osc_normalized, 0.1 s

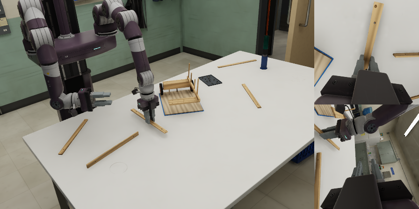R 481 -69 220, 66 75 0, 0 0 100, 28. L 501 123 38, 1 0 -100, -4 -100 0, 18. Base. Camera 1563 -580 794, -72 51 -47, 61 79 -8

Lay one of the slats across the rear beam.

[0.000, 0.000, 0.000, 0.000, 0.000, 0.000, 0.40, -0.010, 0.000, 0.086, -0.001, -0.005, -0.022, 0.69, 0.000, 0.000, 0.000]
